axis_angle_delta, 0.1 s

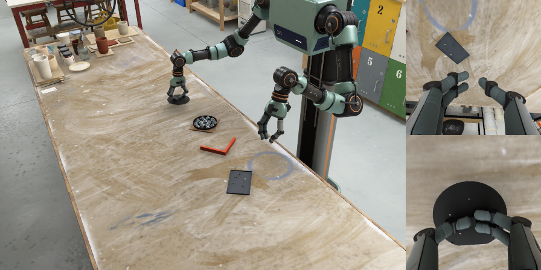R 526 -446 51, 11 1 -99, 99 1 11, 4, tips 0 -12 129, 12 9 131, -12 10 130. L 500 360 257, 36 10 -93, -18 98 4, 17, tips 0 18 146, 12 -16 146, -12 -16 146. Base. Camera 1240 1322 1108, -36 -74 -57, -88 47 -6

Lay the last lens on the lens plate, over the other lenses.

right position: -0.6 -0.8 2.0; rotation: -0.03 0.17 0.98 8.8; gripper: 0.0; thumb: 0.0 0.2 -0.2; index: 0.0 -0.2 -0.1; middle: 0.0 -0.2 -0.1
left position: 0.0 0.0 0.0; gripper: 1.7; thumb: 0.0 0.0 0.0; index: 0.0 0.1 0.0; middle: 0.0 0.0 0.0
base: 0.0 0.0 0.0
